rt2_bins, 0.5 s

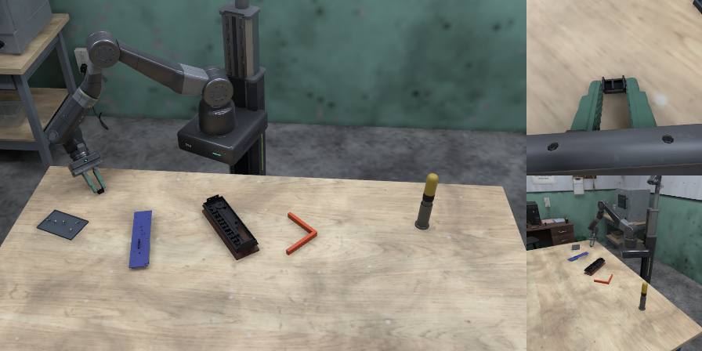R 503 -251 22, 25 67 -70, 94 -35 1, 24. Base. Camera 1584 1017 1344, -68 -37 -64, -46 89 -2

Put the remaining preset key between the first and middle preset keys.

0 128 128 126 128 128 128 166 128 128 128
